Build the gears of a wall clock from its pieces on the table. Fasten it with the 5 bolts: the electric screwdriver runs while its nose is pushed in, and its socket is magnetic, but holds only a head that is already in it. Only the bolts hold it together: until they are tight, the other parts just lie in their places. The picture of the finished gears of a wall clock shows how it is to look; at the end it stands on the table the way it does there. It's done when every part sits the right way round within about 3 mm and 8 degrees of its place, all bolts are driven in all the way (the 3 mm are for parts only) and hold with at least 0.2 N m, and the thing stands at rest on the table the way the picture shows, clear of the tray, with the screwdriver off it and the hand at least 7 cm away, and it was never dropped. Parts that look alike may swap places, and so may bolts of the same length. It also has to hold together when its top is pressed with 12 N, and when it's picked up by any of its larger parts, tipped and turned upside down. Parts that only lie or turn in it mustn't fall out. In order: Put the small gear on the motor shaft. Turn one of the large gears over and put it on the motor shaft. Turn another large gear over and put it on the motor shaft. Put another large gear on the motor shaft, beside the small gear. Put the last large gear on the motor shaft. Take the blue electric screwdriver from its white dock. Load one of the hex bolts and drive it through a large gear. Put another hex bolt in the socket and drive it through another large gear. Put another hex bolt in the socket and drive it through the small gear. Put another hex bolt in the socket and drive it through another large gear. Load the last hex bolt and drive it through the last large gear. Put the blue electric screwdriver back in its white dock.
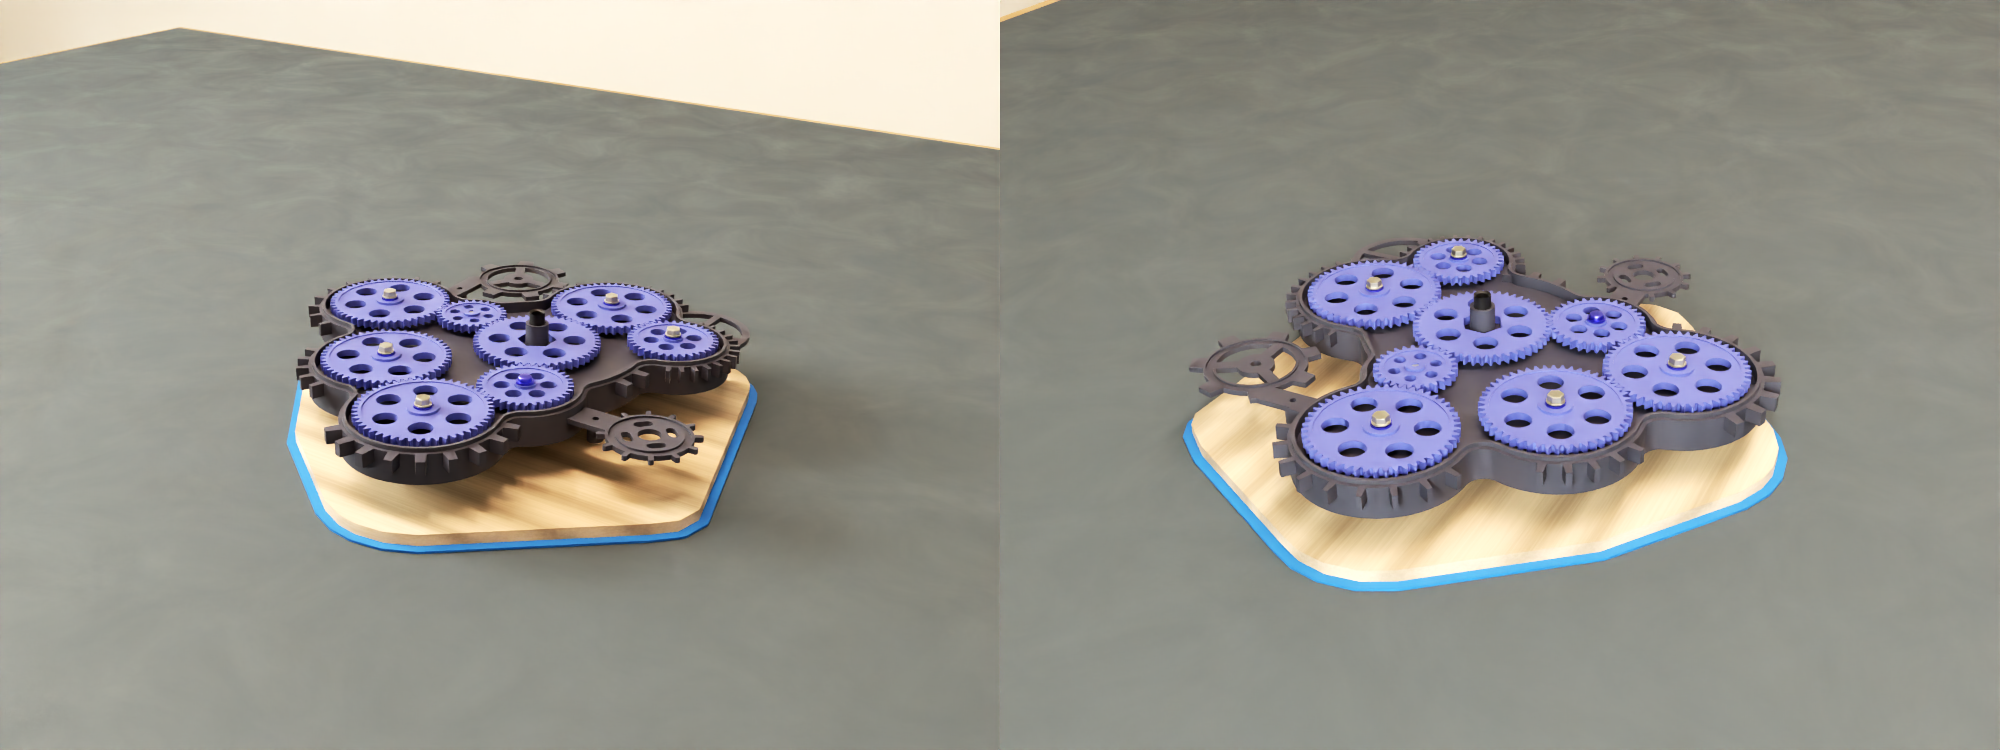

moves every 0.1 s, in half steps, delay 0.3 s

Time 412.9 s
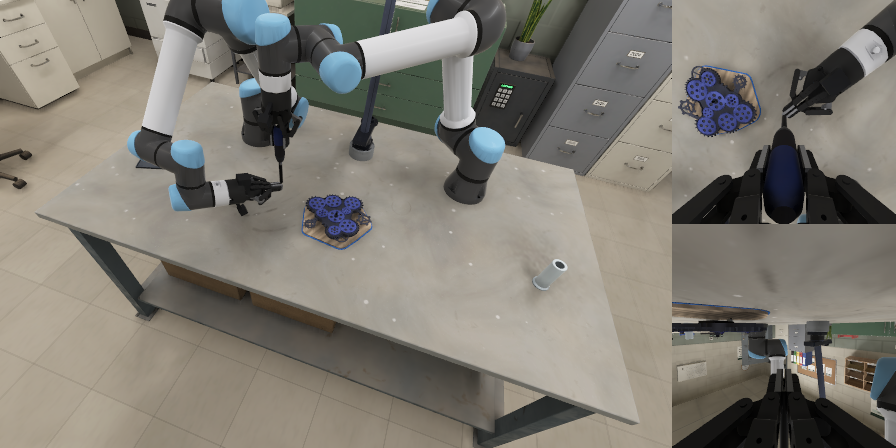C549 R460677444588518544455500589002 L463637445500600499403500526030

L502500499500528500500
L502500499500528500500
L500500500500528500500
L499498498500530500500
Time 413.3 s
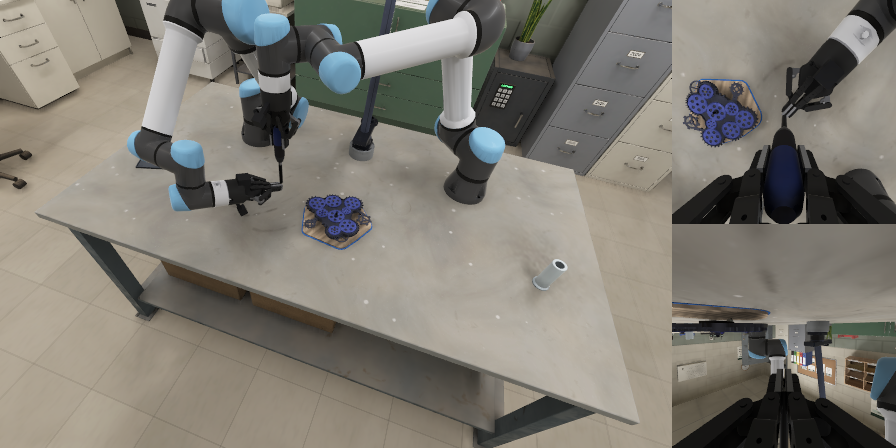C549 R460677444588518544455500589002 L463637445500600500410500543030

L499498498500530500500
L500498500500522500500
L500500500
hold
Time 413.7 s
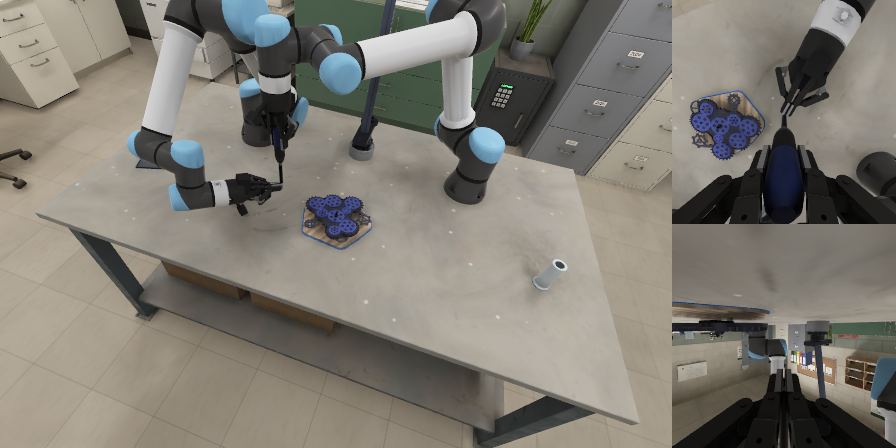C549 R460677444588518544455500589002 L463637445500600500423500564030

hold
hold
hold
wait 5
R500500500500500500508
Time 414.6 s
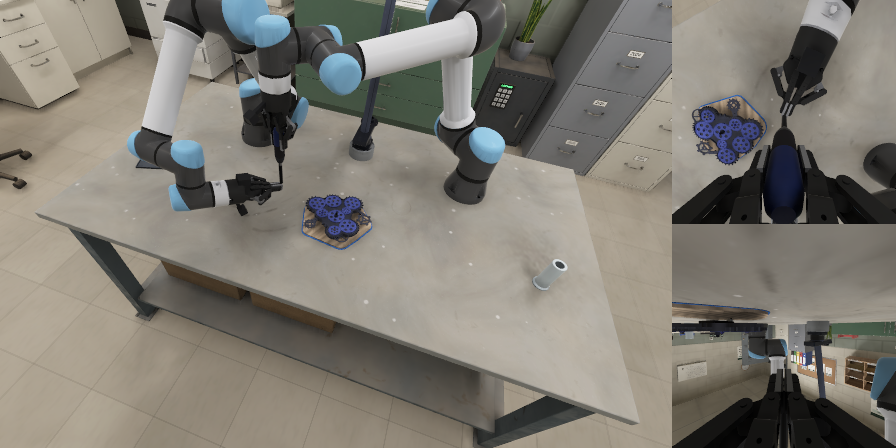C549 R460677444588518544455500589001 L463637445500600500426500567030

hold
hold
hold
hold
L500494500
